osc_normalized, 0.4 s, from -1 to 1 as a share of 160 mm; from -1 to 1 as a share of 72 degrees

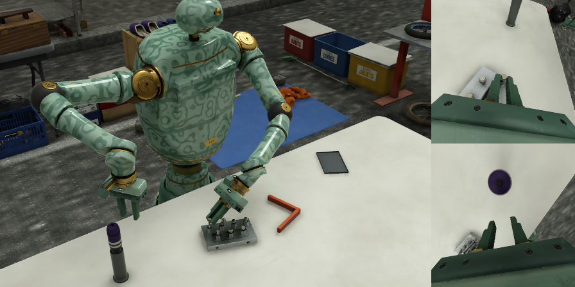R 328 -489 194, 0 0 -100, -90 -44 0, 32. L 409 -239 71, -14 -76 -64, -98 17 2, 13. Base. Camera 1303 -1056 1132, -62 58 -54, 69 72 -1

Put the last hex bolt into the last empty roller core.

[0.000, 0.000, 0.000, 0.000, 0.000, 0.000, 0.42, -0.003, 0.007, -0.017, 0.000, 0.000, 0.000, 1.00, 0.000, 0.000, 0.000]
